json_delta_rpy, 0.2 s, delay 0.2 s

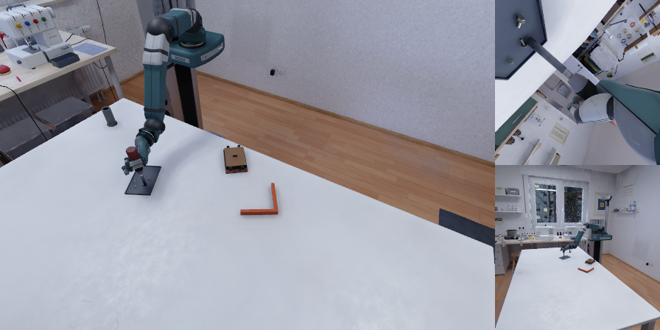R 285 -755 137, -31 -95 0, 95 -31 8, 0, tips 35 65 102, 20 40 65, 5 40 64. Base. Camera 942 -1101 780, -31 63 -71, 89 46 2

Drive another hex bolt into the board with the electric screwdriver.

{"arm": {"position": {"x": -1.9, "y": -1.3, "z": 0.2}}}
